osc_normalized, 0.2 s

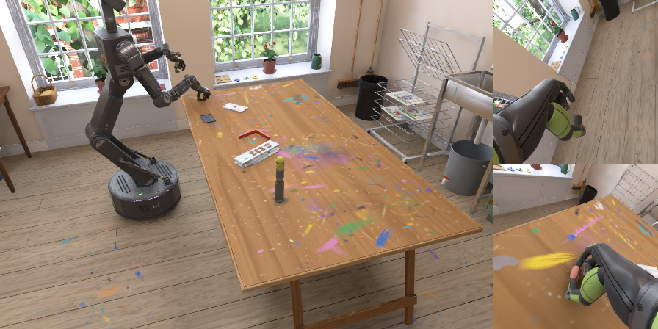R 520 -69 6, -1 20 -98, 100 5 0, 15, tips 17 25 107, 18 67 108, 6 44 64, -10 41 57, -21 41 52. L 500 280 123, 0 0 -100, -89 -46 0, 17, tips 17 -24 106, 17 -69 107, 7 -44 74, -10 -40 66, -21 -39 60. Base. Camera -382 -2255 980, 41 73 -55, 86 -51 -3

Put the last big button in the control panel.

[0.001, -0.003, 0.003, -0.254, -0.014, 0.014, 0.99, 0.000, 0.000, 0.000, 0.000, -0.006, -0.006, 0.000, 0.003, -0.006, -0.006, 0.005, -0.005, 0.000, 0.000, 0.000, 0.000, 0.000, 0.000, 0.000, 0.000, 0.000, 0.64, 0.000, 0.000, 0.000, 0.000, 0.000, 0.000, 0.000, 0.000, 0.000, 0.000, 0.000, 0.000, 0.000, 0.000, 0.000, 0.000, 0.000, 0.000]
